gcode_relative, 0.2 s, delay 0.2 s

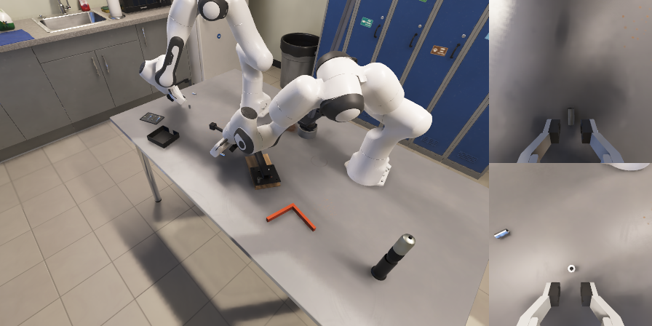R 340 -640 71, -61 21 -77, 34 94 -1, 24. L 446 -171 52, 11 -49 -87, -97 -23 0, 24. Camera 1023 556 841, -51 -51 -69, -72 69 2

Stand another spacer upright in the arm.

T2 G91 G1 X-0.5 Y0.7 Z-10.3
